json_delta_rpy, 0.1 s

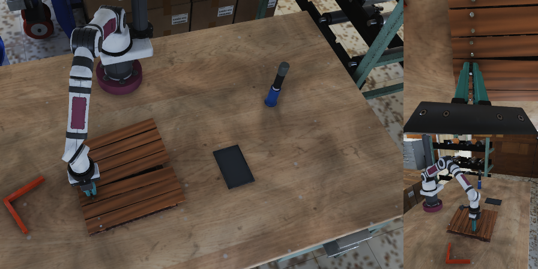R 460 -189 55, 0 1 -100, 2 100 1, 6. Camera 1003 -117 1210, -47 24 -85, 32 94 8

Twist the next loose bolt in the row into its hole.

{"arm": {"grip": 0.00}}
